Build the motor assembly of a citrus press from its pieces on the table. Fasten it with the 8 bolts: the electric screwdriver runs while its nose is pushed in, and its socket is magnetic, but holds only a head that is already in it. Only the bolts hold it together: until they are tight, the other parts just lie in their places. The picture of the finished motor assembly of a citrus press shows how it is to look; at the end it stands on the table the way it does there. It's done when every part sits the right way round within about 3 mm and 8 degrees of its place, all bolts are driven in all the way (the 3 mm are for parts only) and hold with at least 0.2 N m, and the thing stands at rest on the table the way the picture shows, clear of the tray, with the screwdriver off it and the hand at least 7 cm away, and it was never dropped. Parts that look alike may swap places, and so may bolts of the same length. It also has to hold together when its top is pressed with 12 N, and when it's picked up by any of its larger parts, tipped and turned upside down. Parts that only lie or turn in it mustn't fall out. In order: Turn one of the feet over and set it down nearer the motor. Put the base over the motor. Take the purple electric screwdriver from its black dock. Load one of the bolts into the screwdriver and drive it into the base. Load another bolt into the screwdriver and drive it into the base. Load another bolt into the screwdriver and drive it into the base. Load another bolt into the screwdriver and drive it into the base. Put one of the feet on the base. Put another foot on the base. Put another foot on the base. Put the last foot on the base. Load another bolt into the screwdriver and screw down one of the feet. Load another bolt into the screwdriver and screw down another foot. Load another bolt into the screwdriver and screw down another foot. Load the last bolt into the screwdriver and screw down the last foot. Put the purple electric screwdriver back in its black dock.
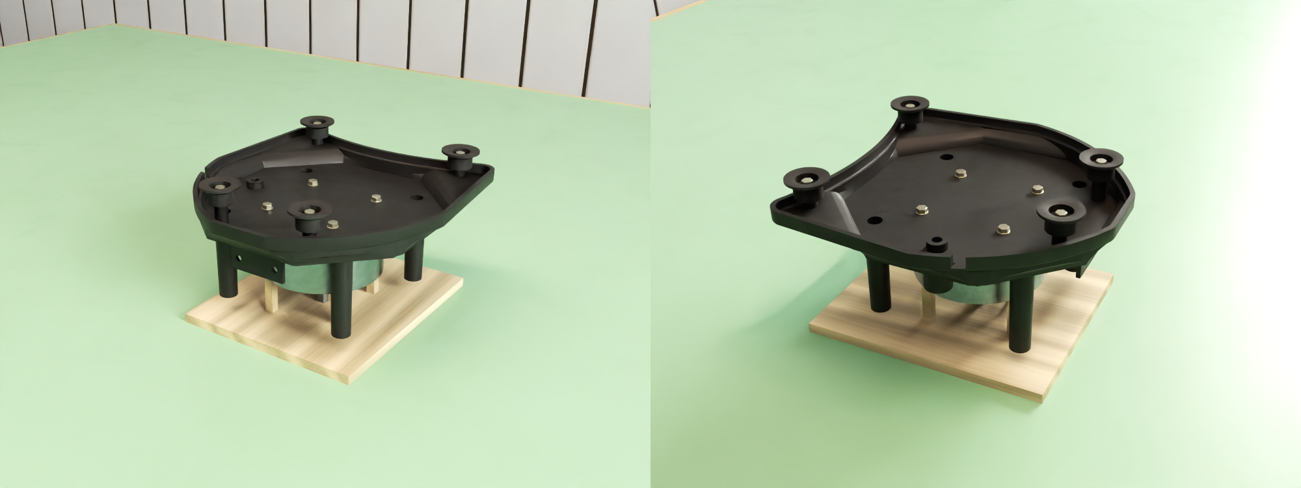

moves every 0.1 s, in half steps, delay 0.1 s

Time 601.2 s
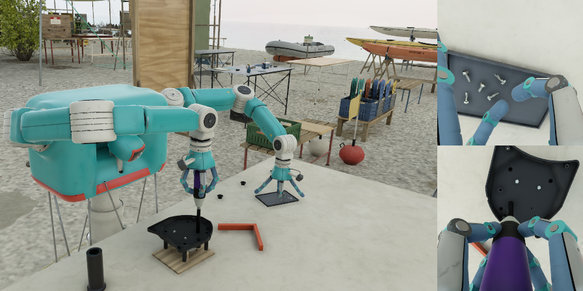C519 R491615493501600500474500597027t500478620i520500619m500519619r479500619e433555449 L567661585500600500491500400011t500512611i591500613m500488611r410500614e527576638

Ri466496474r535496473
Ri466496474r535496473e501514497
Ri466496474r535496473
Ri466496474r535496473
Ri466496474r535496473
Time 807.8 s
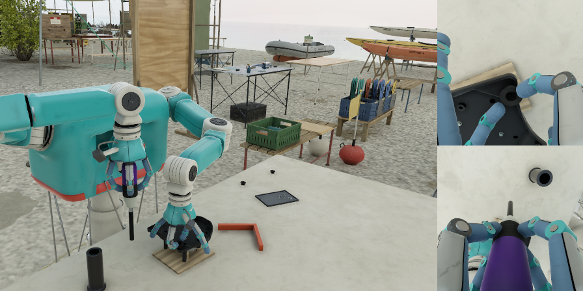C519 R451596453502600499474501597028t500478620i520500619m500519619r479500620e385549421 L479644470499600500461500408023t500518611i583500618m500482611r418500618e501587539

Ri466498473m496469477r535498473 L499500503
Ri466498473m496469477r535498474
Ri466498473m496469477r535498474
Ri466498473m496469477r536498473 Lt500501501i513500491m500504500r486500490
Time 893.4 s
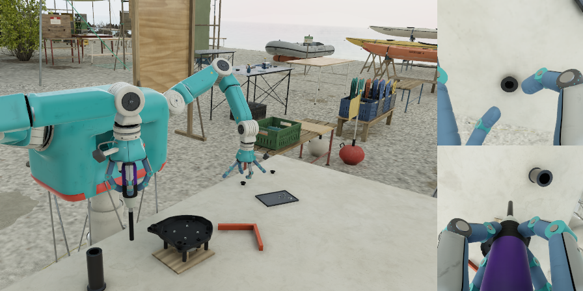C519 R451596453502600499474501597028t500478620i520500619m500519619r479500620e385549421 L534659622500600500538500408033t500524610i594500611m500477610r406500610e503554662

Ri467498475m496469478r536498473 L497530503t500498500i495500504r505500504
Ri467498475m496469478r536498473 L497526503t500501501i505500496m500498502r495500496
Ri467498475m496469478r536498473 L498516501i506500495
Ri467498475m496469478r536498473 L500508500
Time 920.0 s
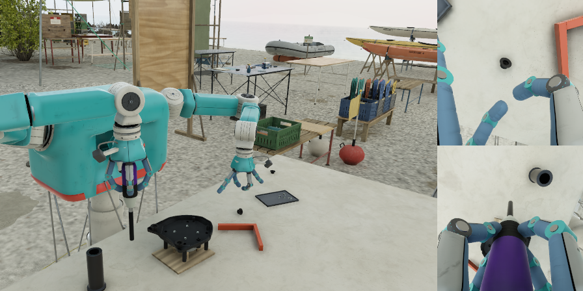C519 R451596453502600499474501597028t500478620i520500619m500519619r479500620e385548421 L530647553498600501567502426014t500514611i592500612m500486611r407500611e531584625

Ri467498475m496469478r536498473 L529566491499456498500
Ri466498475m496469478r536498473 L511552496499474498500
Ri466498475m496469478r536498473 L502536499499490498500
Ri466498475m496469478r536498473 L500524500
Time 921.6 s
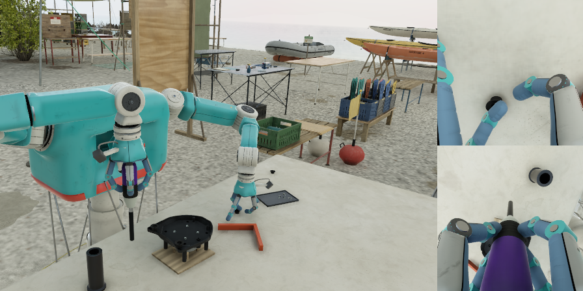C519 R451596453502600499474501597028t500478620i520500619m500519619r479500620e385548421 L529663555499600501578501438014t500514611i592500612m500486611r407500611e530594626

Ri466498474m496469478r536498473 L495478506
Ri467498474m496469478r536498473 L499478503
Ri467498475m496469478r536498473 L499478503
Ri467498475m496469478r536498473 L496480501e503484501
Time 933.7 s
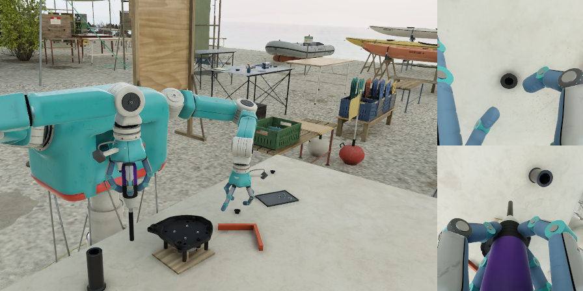C519 R451596453502600499474501597028t500478620i520500619m500519619r479500620e385548421 L525657558499600501579501438040t500527611i592500612m500473611r407500611e529589629

Ri466498475m496469478r536498473
Ri466498475m496469478r536498473
Ri466498475m496469478r536498473
Ri466498475m496469478r536498473
Ri466498475m496469478r536498473
Ri466498475m496469478r536498473
Ri466498475m496469478r536498473
Ri466498475m496469478r536498473
Ri466498475m496469478r536498473
Ri466498475m496469478r536498473
Ri466498475m496469478r536498473
Ri466498475m496469478r536498473
Ri466498475m496469478r536498473
Ri466498475m496469478r536498473
Ri466498475m496469478r536498473
Ri466498475m496469478r536498473 Lt500497500m500502500
Ri466498475m496469478r536498473 L498502501t500496499i503500497m500503499r497500498
Ri466498475m496469478r536498473 L499508503t500496499i501500499m500505498r500500499
Ri466498475m496469478r536498473 L497518503t500497499i499500501r502500502
Ri466498475m496469478r536498473 L496526501t500498499i499500501m500503498r505500504
Ri466498475m496469478r536498473 L496528501t500501501i502500498m500499501r500500501
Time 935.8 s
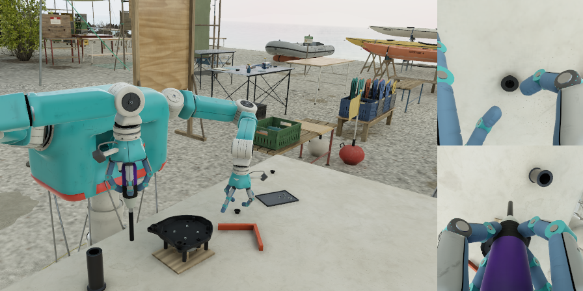C519 R451596453502600499474501597028t500478620i520500619m500519619r479500620e385548421 L524660559499600501579501439031t500522610i591500613m500478610r407500611e529591629

Ri466498475m496469478r536498473 L496526501i503500497r497500497
Ri466498475m496469478r536498473 L496520501
Ri466498475m496469478r536498473 L498512501
Ri466498475m496469478r536498473 Li504500497
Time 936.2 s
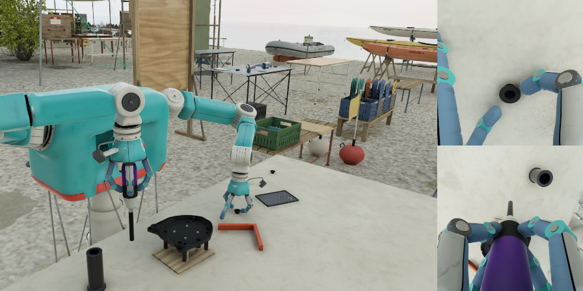C519 R451596453502600499474501597028t500478620i520500619m500519619r479500620e385548421 L524666559499600501579501439033t500523611i590500614m500477611r405500609e529594628

Ri466498475m496469478r536498473 L501498502r499500499
Ri466498475m496469478r536498473 Lt500498500i506500495m500501500
Ri466498475m496469478r536498473 Lt500489500m500510501
Ri466498475m496469478r536498473 L498496501t500488500m500511501
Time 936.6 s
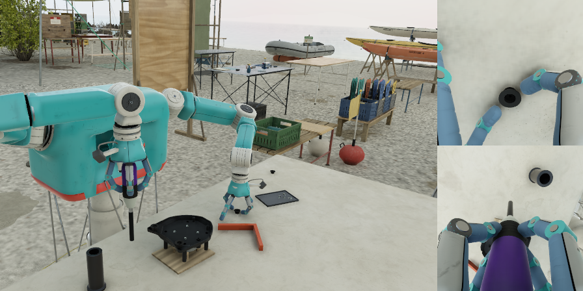C519 R451596453502600499474501597028t500478620i520500619m500519619r479500620e385548421 L524666559499600501579501438028t500520611i595500610m500479611r404500609e529594628

Ri466498475m496469478r536498473 Lt500496500m500505500
Ri466498475m496469478r536498473 Lt500500498i499500501m500503497r502500502
Ri466498475m496469478r536498473 Li496500503m500504495r504500503
Ri466498475m496469478r536498473 Lt500497498i495500504m500505497r505500504
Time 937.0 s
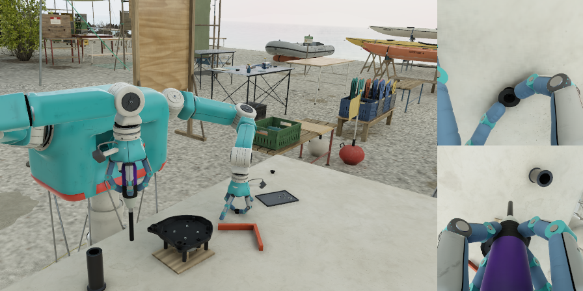C519 R451596453502600499474501597028t500478620i520500619m500519619r479500620e385548421 L524666559499600501579501439020t500516611i595500609m500483611r405500609e529594628

Ri466498475m496469478r536498473 Li496500504r505500504
Ri466498475m496469478r536498473 Li495500504m500503500r505500504
Ri466498475m496469478r536498473 Lr505500504
Ri466498475m496469478r536498473 Li498500501m500503499r506500504
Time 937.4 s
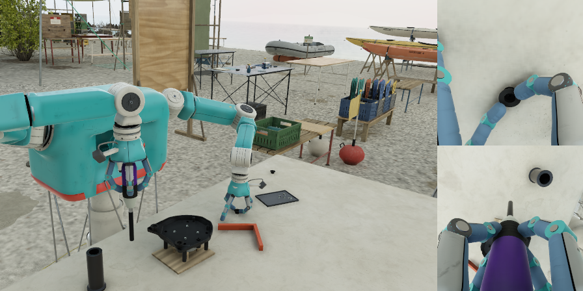C519 R451596453502600499474501597028t500478620i520500619m500519619r479500620e385548421 L524666559499600501579501439018t500515611i589500615m500484611r411500614e529594628

Ri466498475m496469478r536498473 Lr505500503
Ri466498475m496469478r536498473
Ri466498475m496469478r536498473 Lr502500501
Ri466498475m496469478r536498473
Ri466498475m496469478r536498473
Ri466498475m496469478r536498473
Ri466498475m496469478r536498473
Ri466498475m496469478r536498473
Ri466498475m496469478r536498473
Ri466498475m496469478r536498473
Ri466498475m496469478r536498473
Ri466498475m496469478r536498473
Ri466498475m496469478r536498473
Ri466498474m496469478r536498473
Ri466498474m496469478r536498473
Ri466498475m496469478r536498473
Ri466498475m496469478r536498473
Ri466498475m496469478r536498473
Ri466498475m496469478r536498473
Ri466498475m496469478r536498473
Ri466498475m496469478r536498473
Ri466498475m496469478r536498473
Ri466498475m496469478r536498473
Ri466498475m496469478r536498473
Ri466498475m496469478r536498473 Lt500497498
Ri466498475m496469478r536498473
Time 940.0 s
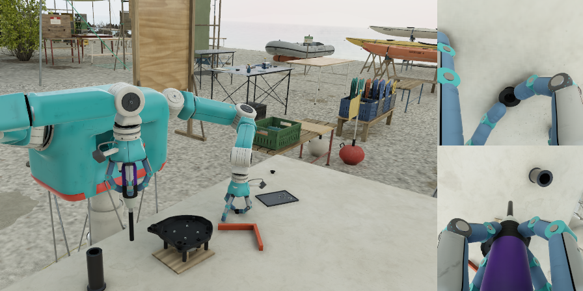C519 R451596453502600499474501597028t500478620i520500619m500519619r479500620e385548421 L524666559499600501579501439018t500515611i585500618m500484611r417500618e529594628

Ri466498475m496469478r536498473
Ri466498475m496469478r536498473
Ri466498475m496469478r536498473
Ri466498475m496469478r536498473
Ri466498475m496469478r536498473
Ri466498475m496469478r536498473
Ri466498475m496469478r536498473
Ri466498475m496469478r536498473
Ri466498475m496469478r536498473
Ri466498475m496469478r536498473
Ri466498475m496469478r536498473
Ri466498475m496469478r536498473
Ri466498474m496469478r536498473
Ri466498474m496469478r536498473
Ri466498475m496469478r536499473
Ri466498475m496469478r536499473
Ri466498475m496469478r536499473
Ri466498475m496469478r536499473
Ri466498475m496469478r536499473
Ri466498475m496469478r536499473
Ri466498474m496469478r536499473
Ri466498474m496469478r536499473
Ri466498475m496469478r536499473 L498496501
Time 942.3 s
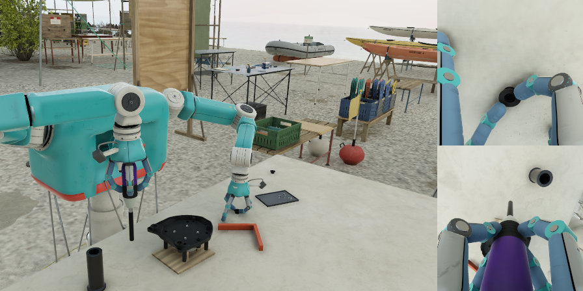C519 R451596453502600499474501597028t500478620i520500619m500519619r479500620e385548421 L524666559499600501579501439018t500515611i585500618m500484611r417500618e529594628

Ri466498475m496469478r536499473 L498484501
Ri466498475m496469478r536499473 L500468500
Ri466498475m496469478r536499473 L499440498
Ri466498474m496469478r536499473 L499416496
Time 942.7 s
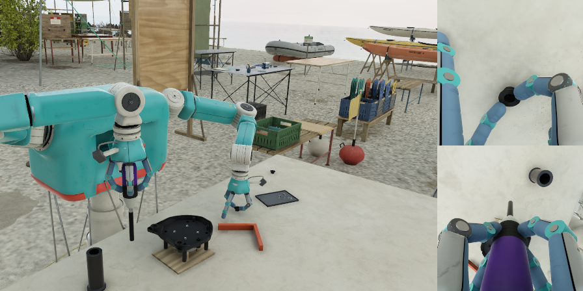C519 R451596453502600499474501597028t500478620i520500619m500519619r479500620e385548421 L524660558499600501579501439018t500515610i585500618m500484611r417500618e529591629

Ri466498474m496469478r536499473 L497400490
Ri466498475m496469478r536499473 L493398483
Ri466498475m496469478r536499473 L483410466
Ri466499475m496469478r536499473 L475428447t500498499
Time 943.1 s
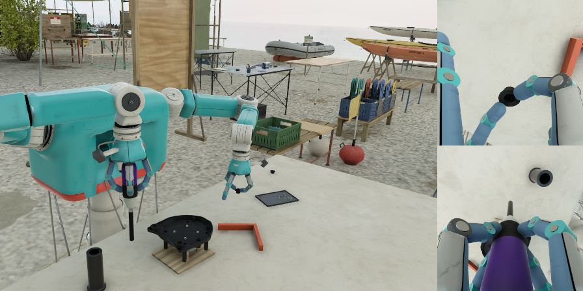C519 R451596453502600499474501597028t500478620i520500619m500519619r479500620e385548421 L522638552499600500579501438018t500515610i585500618m500484611r417500618e531583626

Ri466499474m496469478r536499473 L467456427e519496419
Ri466499474m496469478r536499473 L461480414
Ri466499475m496469478r536499473 L456494407
Ri466499475m496469478r536499473 L456496407498500501500
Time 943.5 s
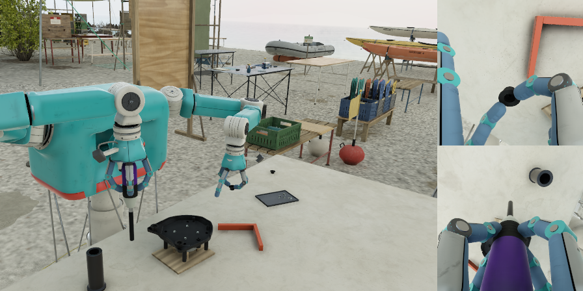C519 R451597453502600499474501597028t500478620i520500619m500519619r479500620e385548421 L514635536499600501579501438018t500515611i585500618m500484611r417500618e534584606

Ri466499475m496469478r536499473 L458494406
Ri466499474m496469478r536499473 L458496406m500504498
Ri466499474m496469478r536499473 L458496406
Ri466499475m496469478r536499473 L457498409
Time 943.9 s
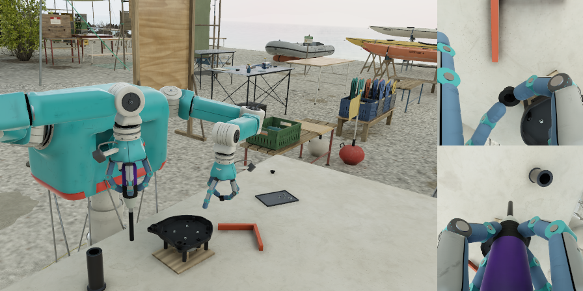C519 R451596453502600499474501597028t500478620i520500619m500519619r479500620e385548421 L505634513499600501579501438018t500515611i585500618m500484611r417500618e531587583

Ri466499475m496469478r536499473 L459510414
Ri466499475m496469478r536499473 L463520423
Ri466499474m496469478r536499473 L474522443
Ri466499474m496469478r536499473 L485516465
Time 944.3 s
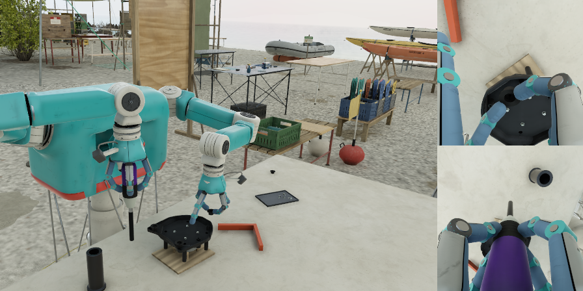C519 R451596453502600499474501597028t500478620i520500619m500519619r479500620e385548421 L498638499499600501579501438018t500515611i585500618m500484611r417500618e525589567

Ri466499475m496469478r536499473 L493508485
Ri466499475m496469478r536499473
Ri466499475m496469478r536499473
Ri466499474m496469478r536499473
Ri466499474m496469478r536499473
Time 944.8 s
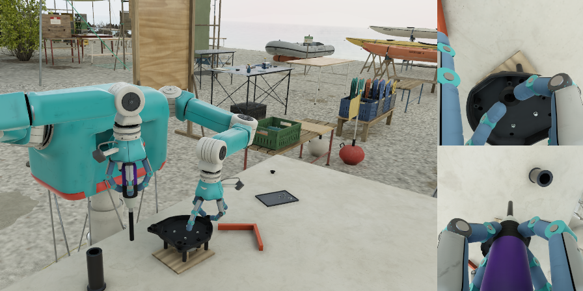C519 R451596453502600499474501597028t500478620i520500619m500519619r479500620e385548421 L498640497499600500579501438018t500515611i585500618m500484611r417500618e524589565

Ri466499475m496469478r536499473
Ri466499475m496469478r536499473
Ri466499475m496469478r536499473
Ri466499474m496469478r536499473
Ri466499474m496469478r536499473
Ri466499475m496469478r536499473
Ri466499475m496469478r536499473
Ri466499475m496469478r536499473
Ri466499474m496469478r536499473
Ri466499474m496469478r536499473
Ri466499475m496469478r536499473
Ri466499475m496469478r536499473
Ri466499475m496469478r536499473
Ri466499474m496469478r536499473
Ri466499474m496469478r536499473
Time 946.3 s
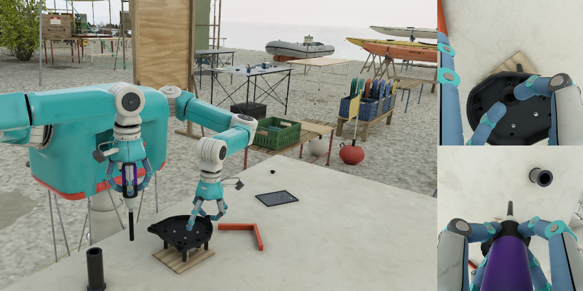C519 R451596453502600499474501597028t500478620i520500619m500519619r479500620e385548421 L498640497499600500579501438018t500515611i585500618m500484611r417500618e524589565

Ri466499475m496469478r536499473
Ri466499475m496469478r536499473
Ri466499475m496469478r536499473
Ri466499474m496469478r536499473
Ri466499474m496469478r536499473
Ri466499475m496469478r536499473
Ri466499475m496469478r536499473
Ri466499475m496469478r536499473
Ri466499474m496469478r536499473
Ri466499474m496469478r536499473
Ri466499475m496469478r536499473
Ri466499475m496469478r536499473
Ri466499474m496469478r536499473 L498500501
Ri466499474m496469478r536499473 L499504503m500504497
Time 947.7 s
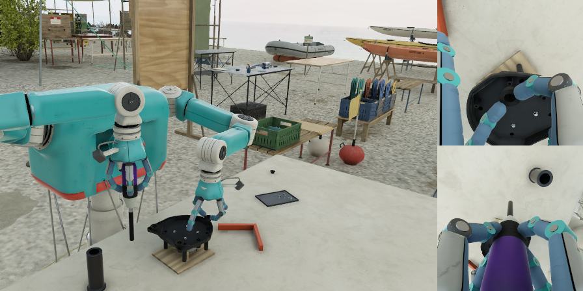C519 R451596453502600499474501597028t500478620i520500619m500519619r479500620e385548421 L498640497499600500579501438018t500515611i585500618m500484611r417500618e524589565

Ri466499475m496469478r536499473 L501510502
Ri466499475m496469478r536499473 L501512502
Ri466499474m496469478r536499473 L499512503t500498499m500504498
Ri466499474m496469478r536499473 L499510503
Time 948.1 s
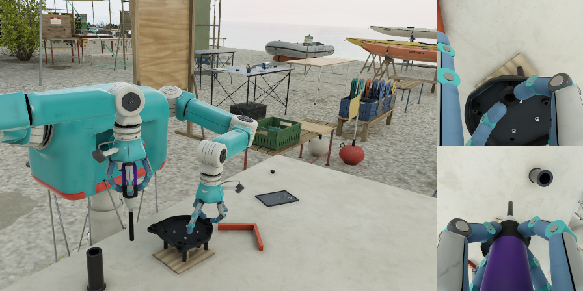C519 R451596453502600499474501597028t500478620i520500619m500519619r479500620e385548421 L498643498499600500579501438018t500515611i585500618m500484611r417500618e524591565

Ri466499475m496469478r536499473 L498508501
Ri466499475m496469478r536499473
Ri466499474m496469478r536499473
Ri466499474m496469478r536499473 L499498503
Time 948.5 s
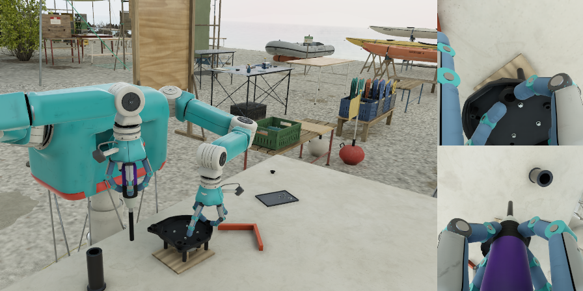C519 R451596453502600499474501597028t500478620i520500619m500519619r479500620e385548421 L498644497499600500579501438018t500515611i585500618m500484611r417500618e523592565

Ri466499475m496469478r536499473
Ri466499475m496469478r536499473
Ri466499474m496469478r536499473
Ri466499474m496469478r536499473 Lm500503498
Ri466499475m496469478r536499473
Ri466499475m496469478r536499473
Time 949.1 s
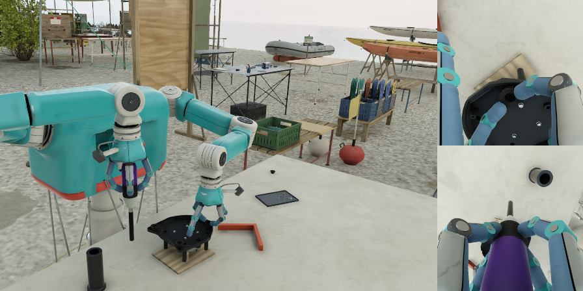C519 R451596453502600499474501597028t500478620i520500619m500519619r479500620e385548421 L498644498499600500579501438018t500515611i585500618m500484611r417500618e523592566

Ri466499474m496469478r536499473 Li504500498m500503499
Ri466499474m496469478r536499473 Lt500499500i501500499m500501500
Ri466499475m496469478r536499473 Lt500501500i499500500m500499500
Ri466499475m496469478r536499473 Lt500502500i497500502m500498500
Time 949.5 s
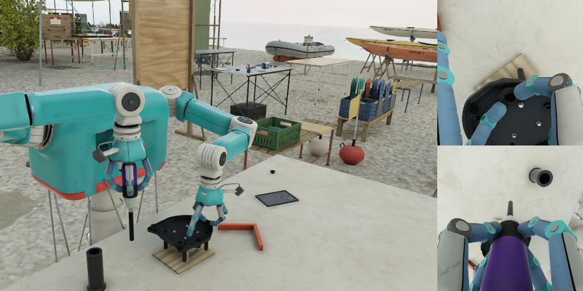C519 R451596453502600499474501597028t500478620i520500619m500519619r479500620e385548421 L498644498499600500579501438018t500515611i585500617m500484611r417500618e523592566

Ri466499474m496469478r536499473
Ri466499474m496469478r536499473 Lt500502500i499500501r498500499
Ri466499475m496469478r536499473 Li507500495r493500496
Ri466499475m496469478r536499473 Li509500494r491500494
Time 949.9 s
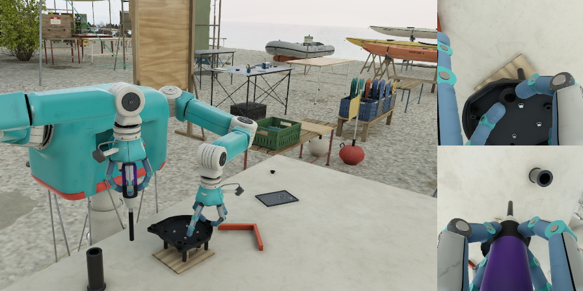C519 R451596453502600499474501597028t500478620i520500619m500519619r479500620e385548421 L498644498499600500579501438022t500518611i585500617m500482611r414500616e523592566

Ri466499474m496469478r536499473 Li510500492r491500494
Rt499524485i466499474m496469478r536499473 Li505500495r494500495
Ri466499475m496469478r536499473
Ri466499475m496469478r536499473 Li503500497r497500498
Ri466499475m496469478r536499473 Li506500494
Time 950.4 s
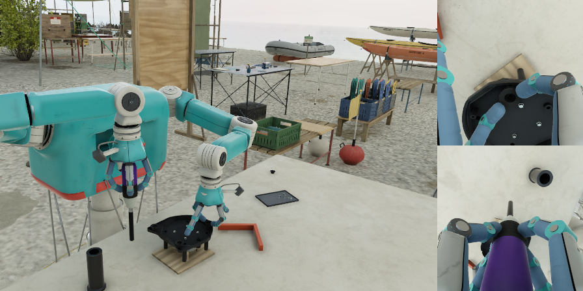C519 R451596453502600499474501597028t500478620i520500619m500519619r479500620e385548421 L498644498499600500579501438022t500518611i591500613m500482611r407500611e523592566

Ri466499474m496469478r536499473
Ri466499474m496469478r536499473
Ri466499475m496469478r536499473 Li503500497
Ri466499475m496469478r536499473 Li503500497
Ri466499475m496469478r536499473
Ri466499474m496469478r536499473
Ri466499474m496469478r536499473
Ri466499475m496469478r536499473
Ri466499475m496469478r536499473
Ri466499475m496469478r536499473
Ri466499474m496469478r536499473
Ri466499474m496469478r536499473
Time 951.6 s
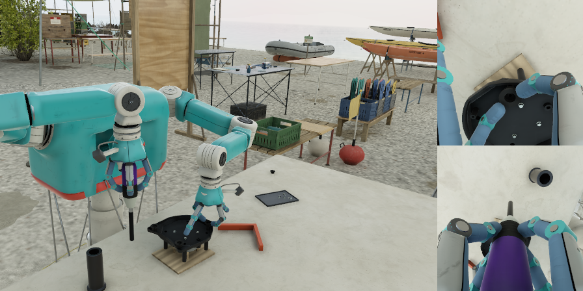C519 R451596453502600499474501597028t500478620i520500619m500519619r479500620e385548421 L498644498499600500579501438022t500518611i593500612m500482611r404500608e523592566

Ri466499475m496469478r536499473
Ri466499475m496469478r536499473
Ri466499475m496469478r536499473
Ri466499474m496469478r536499473
Ri466499474m496469478r536499473
Ri466499475m496469478r536499473
Ri466499475m496469478r536499473
Ri466499475m496469478r536499473
Ri466499474m496469478r536499473
Ri466499474m496469478r536499473
Ri466499475m496469478r536499473
Ri466499475m496469478r536499473
Ri466499475m496469478r536499473
Ri466499474m496469478r536499473
Ri466499474m496469478r536499473
Ri466499475m496469478r536499473
Ri466499475m496469478r536499473
Ri466499475m496469478r536499473
Ri466499474m496469478r536499473
Ri466499474m496469478r536499473
Ri466499475m496469478r536499473
Ri466499475m496469478r536499473
Ri466499475m496469478r536499473
Ri466499474m496469478r536499473
Ri466499474m496469478r536499473
Ri466499475m496469478r536499473
Ri466499475m496469478r536499473
Ri466499475m496469478r536499473
Ri466499474m496469478r536499473
Ri466499474m496469478r536499473
Ri466499475m496469478r536499473
Ri466499475m496469478r536499473
Ri466499475m496469478r536499473
Ri466499474m496469478r536499473
Ri466499474m496469478r536499473
Ri466499475m496469478r536499473
Ri466499475m496469478r536499473
Ri466499474m496469478r536499473
Ri466499474m496469478r536499473
Ri466499475m496469478r536499473
Ri466499475m496469478r536499473
Ri466499474m496469478r536499473
Ri466499474m496469478r536499473
Ri466499474m496469478r536499473
Ri466499475m496469478r536499473
Ri466499475m496469478r536499473
Ri466499474m496469478r536499473
Ri466499474m496469478r536499473
Ri466499474m496469478r536499473
Ri466499475m496469478r536499473
Ri466499475m496469478r536499473
Ri466499474m496469478r536499473
Ri466499474m496469478r536499473
Ri466499474m496469478r536499473
Ri466499475m496469478r536499473
Ri466499475m496469478r536499473
Ri466499474m496469478r536499473
Ri466499474m496469478r536499473
Ri466499474m496469478r536499473
Ri466499475m496469478r536499473
Ri466499475m496469478r536499473
Ri466499474m496469478r536499473
Ri466499474m496469478r536499473
Ri466499474m496469478r536499473
Ri466499475m496469478r536499473
Ri466499475m496469478r536499473
Ri466499474m496469478r536499473
Ri466499474m496469478r536499473
Ri466499474m496469478r536499473
Ri466499475m496469478r536499473
Ri466499475m496469478r536499473
Ri466499474m496469478r536499473
Ri466499474m496469478r536499473
Ri466499474m496469478r536499473
Ri466499475m496469478r536499473
Ri466499475m496469478r536499473
Ri466499474m496469478r536499473
Ri466499474m496469478r536499473
Ri466499474m496469478r536499473
Ri466499474m496469478r536499473
Ri466499474m496469478r536499473
Ri466499475m496469478r536499473
Ri466499475m496469478r536499473
Ri466499474m496469478r536499473
Ri466499474m496469478r536499473
Ri466499474m496469478r536499473
Ri466499474m496469478r536499473
Ri466499474m496469478r536499473
Ri466499474m496469478r536499473
Ri466499474m496469478r536499473
Ri466499475m496469478r536499473
Ri466499475m496469478r536499473
Ri466499474m496469478r536499473
Ri466499474m496469478r536499473
Ri466499474m496469478r536499473
Ri466499474m496469478r536499473
Ri466499474m496469478r536499473 Lt500503500m500496500
Ri466499474m496469478r536499473 Lt500509500m500491500
Ri466499474m496469478r536499473
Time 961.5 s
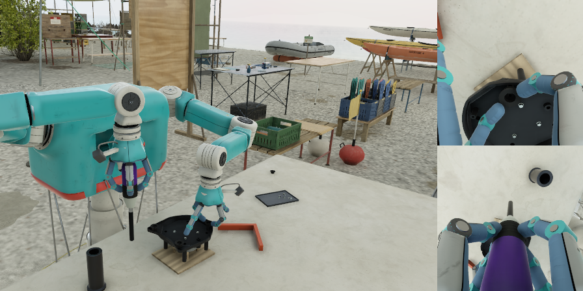C519 R451596453502600499474501597028t500478620i520500619m500519619r479500620e385548421 L498644498499600500579501438029t500521611i593500612m500479611r404500608e523592566

Ri466499475m496469478r536499473
Ri466499475m496469478r536499473
Ri466499474m496469478r536499473
Ri466499474m496469478r536499473
Ri466499474m496469478r536499473
Ri466499474m496469478r536499473 L498494501
Ri466499474m496469478r536499473 L498484501
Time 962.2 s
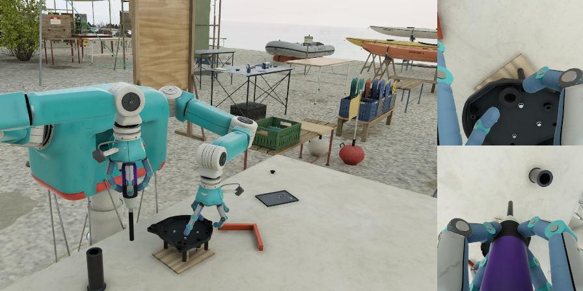C519 R451596453502600499474501597028t500478620i520500619m500519619r479500620e385548421 L498644498499600500579501438040t500527611i593500612m500473611r404500608e523592566

Ri466499474m496469478r536499473 L499470504
Ri466499474m496469478r536499473 L510458526
Ri466499474m496469478r536499473 L525452553
Ri466499474m496469478r536499473 L537464577
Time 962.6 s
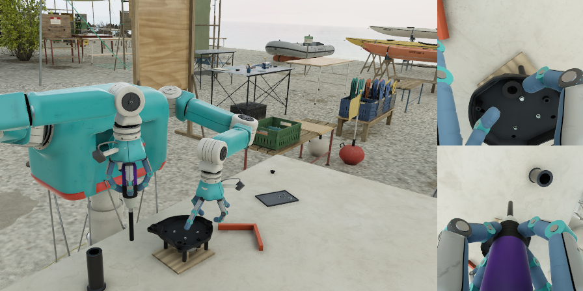C519 R451596453502600499474501597028t500478620i520500619m500519619r479500620e385548421 L500638501499600500579501438040t500527611i593500612m500473611r404500608e527588571

Ri466499475m496469478r536499473 L541482590
Ri466499475m496469478r536499473 L542494596
Ri466499474m496469478r536499473 L540496594
Ri466499474m496469478r536499473 L540498594
